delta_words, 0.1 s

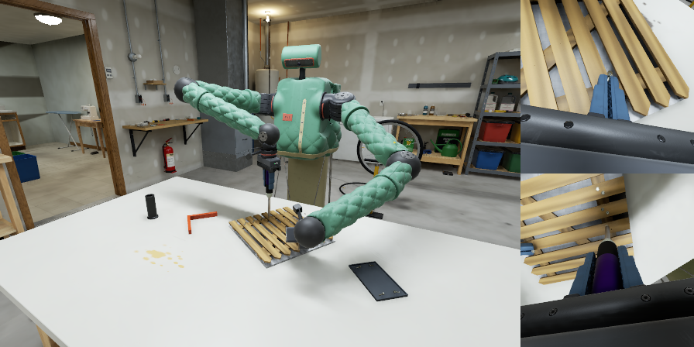R 34 365 981, 1 100 1, -49 0 87, 29. L 139 503 805, 0 58 81, 100 0 0, 2. Base. Camera 539, 0 31 95, 100 0 0

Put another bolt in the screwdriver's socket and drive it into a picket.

R up 1 close 10 L down 2 tipaway 0 open 6 B500500500
